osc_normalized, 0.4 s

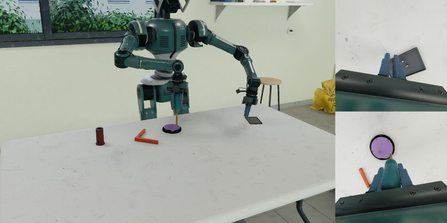R 450 -125 937, 0 0 -100, 63 77 0, 33. L 469 352 808, -4 -13 -99, -45 89 -10, 9. Base. Camera 1942 -875 1491, -85 40 -34, 42 91 1

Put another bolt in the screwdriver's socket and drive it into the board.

[0.000, 0.000, 0.000, 0.000, 0.000, 0.000, 0.72, 0.043, 0.329, -0.070, 0.168, -0.055, -0.189, 0.83, 0.000, 0.000, 0.000]
